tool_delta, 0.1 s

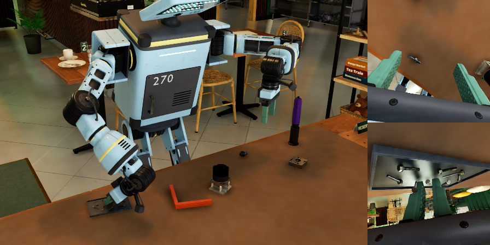R -274 851 1241, -64 67 38, -51 0 -86, 12. L 334 647 1522, 0 100 0, -48 0 -88, 80. Camera 870, 0 40 91, 100 1 0

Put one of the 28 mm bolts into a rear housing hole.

R501500502500500500496 L500500499
